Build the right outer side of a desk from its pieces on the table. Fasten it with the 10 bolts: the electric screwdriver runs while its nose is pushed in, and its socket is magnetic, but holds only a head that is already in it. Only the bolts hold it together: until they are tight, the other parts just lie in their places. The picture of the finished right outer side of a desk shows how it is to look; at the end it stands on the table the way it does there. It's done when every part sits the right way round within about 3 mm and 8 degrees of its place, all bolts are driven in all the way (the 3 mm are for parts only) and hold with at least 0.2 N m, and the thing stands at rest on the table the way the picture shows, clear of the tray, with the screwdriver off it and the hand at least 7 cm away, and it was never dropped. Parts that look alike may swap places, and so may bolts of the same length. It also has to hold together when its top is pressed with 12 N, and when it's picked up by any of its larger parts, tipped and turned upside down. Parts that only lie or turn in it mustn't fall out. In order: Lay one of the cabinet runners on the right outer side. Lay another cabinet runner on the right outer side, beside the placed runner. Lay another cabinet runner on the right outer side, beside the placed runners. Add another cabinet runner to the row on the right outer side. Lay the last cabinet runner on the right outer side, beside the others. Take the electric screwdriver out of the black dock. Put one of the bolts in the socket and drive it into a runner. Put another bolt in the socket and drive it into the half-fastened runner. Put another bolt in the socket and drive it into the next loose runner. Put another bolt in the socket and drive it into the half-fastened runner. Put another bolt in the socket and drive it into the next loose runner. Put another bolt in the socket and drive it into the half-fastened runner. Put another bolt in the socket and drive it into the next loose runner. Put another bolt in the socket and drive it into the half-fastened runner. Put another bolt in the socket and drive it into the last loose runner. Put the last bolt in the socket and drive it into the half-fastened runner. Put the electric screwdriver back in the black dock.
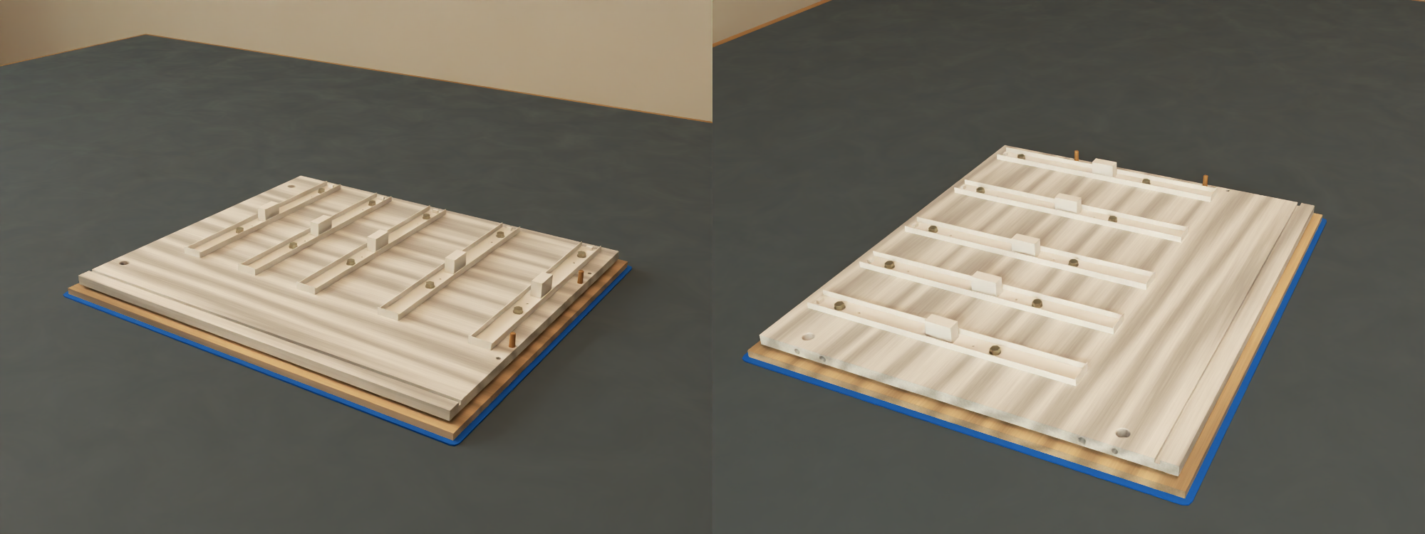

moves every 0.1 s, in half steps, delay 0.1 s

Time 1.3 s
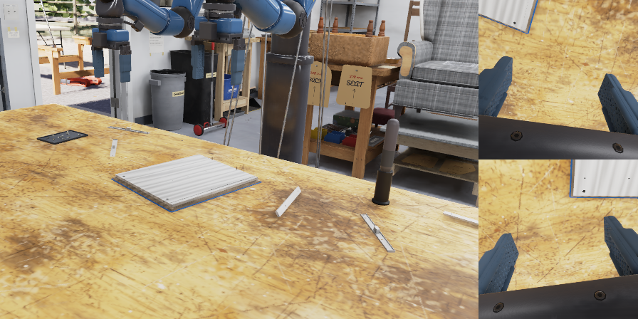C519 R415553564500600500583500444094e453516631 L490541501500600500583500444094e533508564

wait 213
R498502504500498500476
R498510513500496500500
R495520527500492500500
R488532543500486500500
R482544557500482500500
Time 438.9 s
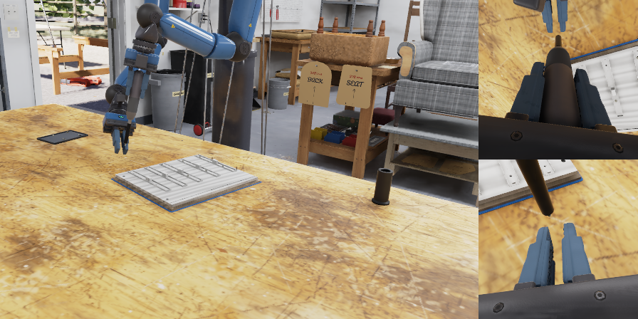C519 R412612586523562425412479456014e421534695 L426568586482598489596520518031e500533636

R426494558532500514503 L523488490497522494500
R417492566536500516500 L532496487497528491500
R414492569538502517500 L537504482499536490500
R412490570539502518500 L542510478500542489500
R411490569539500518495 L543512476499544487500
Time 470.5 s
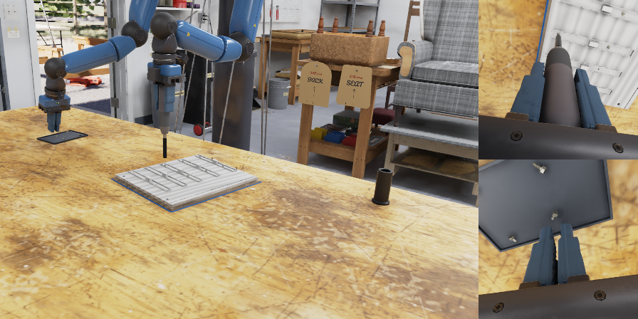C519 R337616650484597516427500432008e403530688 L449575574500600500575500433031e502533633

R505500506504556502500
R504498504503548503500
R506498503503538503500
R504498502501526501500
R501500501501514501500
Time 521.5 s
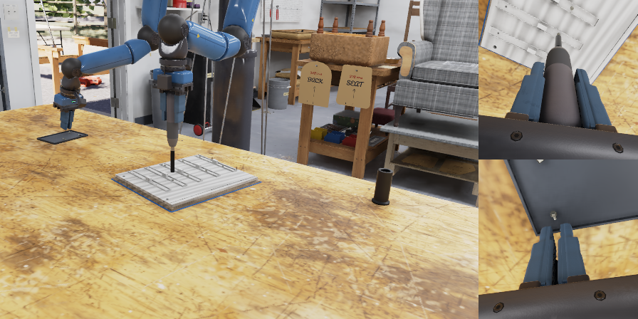C519 R343618663478597513448500415008e416534700 L459575545500600500588500452031e497527615

R500514503500498500500
R501512501
R501508501
R501504501
hold
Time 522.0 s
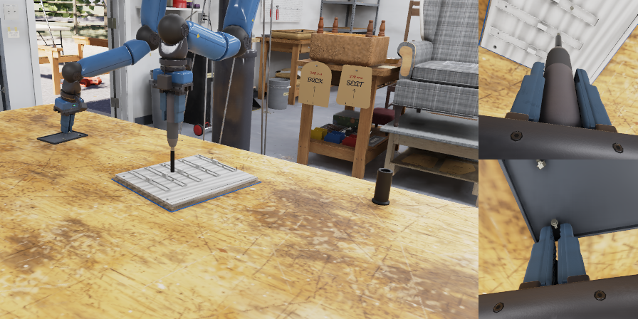C519 R343620663478597513449500414008e415534700 L459575545500600500588500452031e497527615

hold
R501504501500500500503
R501504501500500500503
R501504501500500500503
R503504503500500500496
hold
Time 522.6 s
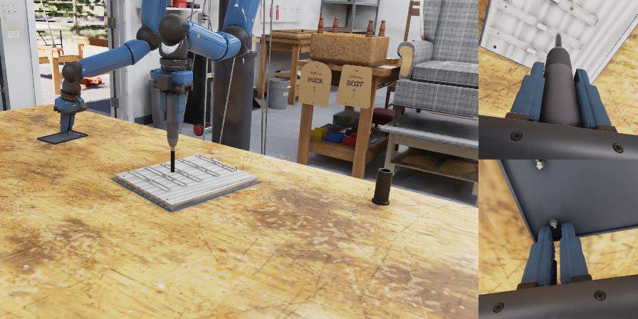C519 R343620663477596513449500414011e416534700 L459575545500600500588500452031e497527615

hold
hold
hold
hold
R500504500500500500495
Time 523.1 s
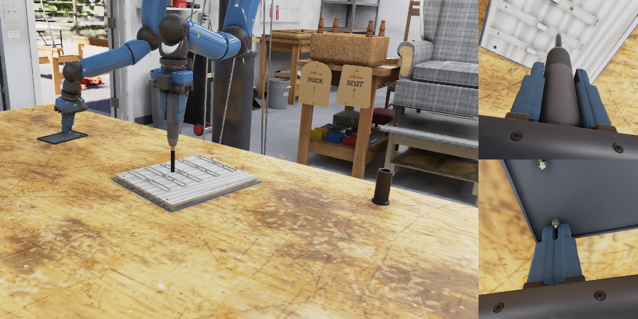C519 R343620663477596513449500414003e416534700 L460575545499600500588500452031e497527615

hold
hold
hold
hold
hold
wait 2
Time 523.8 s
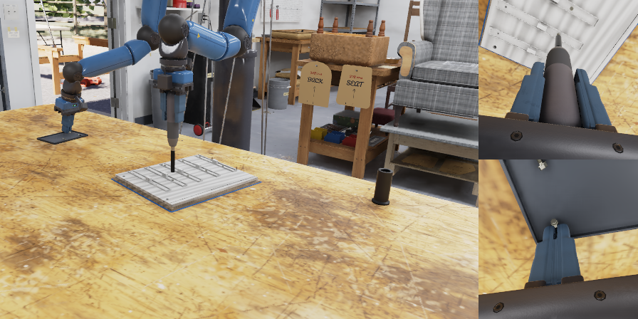C519 R343620663477596513449500414002e416534700 L460575545500600500588500452031e497527615

hold
hold
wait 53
R500500500 L494496505500502500500
R501494501 L490496512500504503500
R506484495496502498500 L481494526498508507500
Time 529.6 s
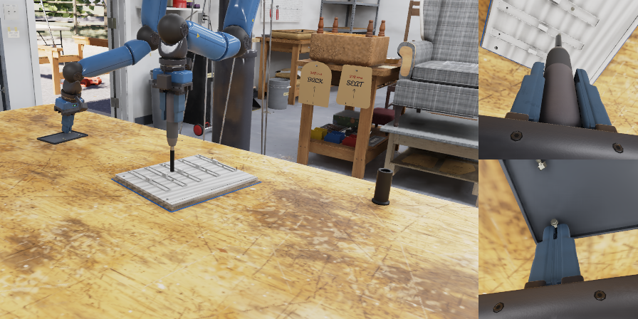C519 R343620663477596513449500414002e416534700 L458575546499600500587501451031e497528616

R515478484487506498500 L472490540497512511500
R530478464477512496500 L460488554494516514500
R546484447465516494500 L451488565494518517500
R561492430456520491500 L448488570494520520500
R570496419448524488500 L445488573492522518500
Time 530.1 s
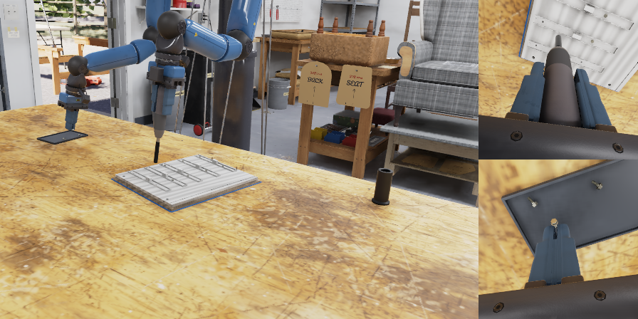C519 R353616651482598491438482424002e423535705 L447573562484599496578510438031e501532628

R573496411444526484500 L446488574492522518500
R574496409443526479500 L446488574491522519500
R573494411444524478500 L445488573488522519500
R576494411444522475500 L445488573488522519500
R576492411444522472500 L445488573489520518500
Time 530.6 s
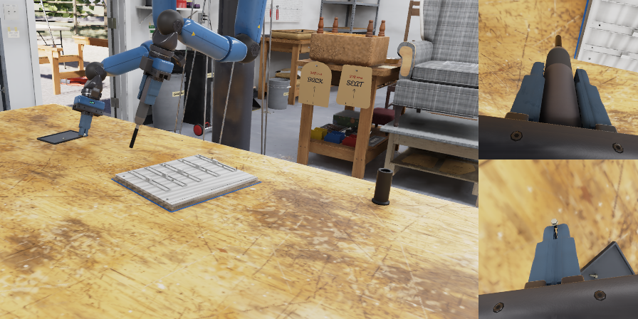C519 R373614626491584446418463457002e429535711 L432570582466594491560515422031e508534641

R575492414446520471500 L446490569488518517500
R567492425453516473500 L457494554490516515500
R552492438461512476500 L469500537494512511500
R546492447465510477500 L473502527495508507500
R543492449470508479500 L475504520494506505500
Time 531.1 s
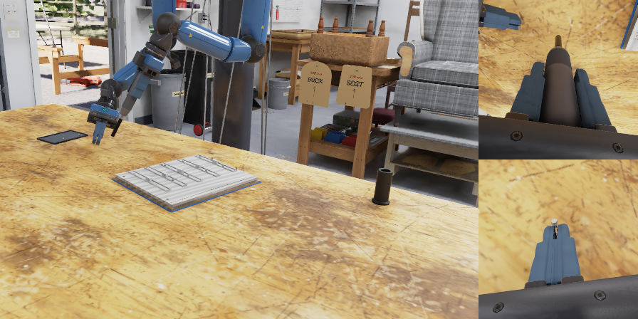C519 R390612606498556417405472484002e427535710 L421569596454588489548514413031e513535646

R539492451472506482500 L480508513497504506500
R525492463482504487500 L488508508
R512494478490502493500 L494506503
R507496490
hold
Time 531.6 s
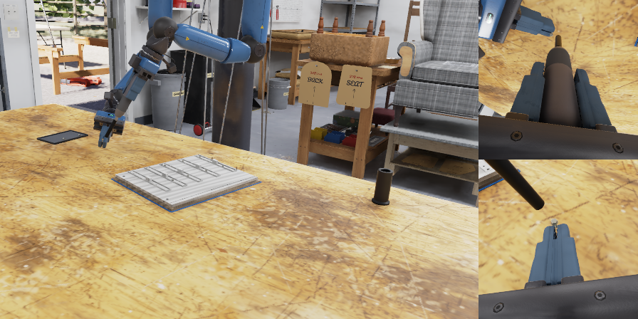C519 R396611597500544410402480491002e424535705 L418572598452587489546514412031e513535646

hold
hold
hold
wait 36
L497498506499500501500
L494498511
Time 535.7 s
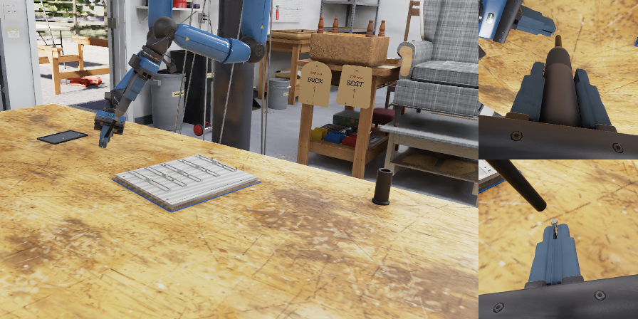C519 R396611597500544410402480491002e424535705 L417572598452587489546514412031e513535646

L494498514497500500500
L494498514
L495502510499500501500
L498506504
R500498500 L500508500
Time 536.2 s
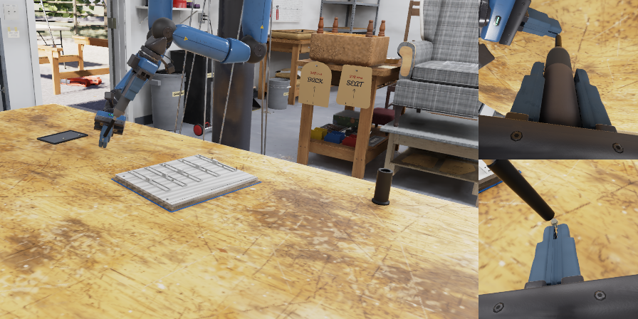C519 R396611597500544410402480491002e424535705 L416573601452587487546513412031e513535646

L500508500
L499504499
L497502500
L497500500
L494500500
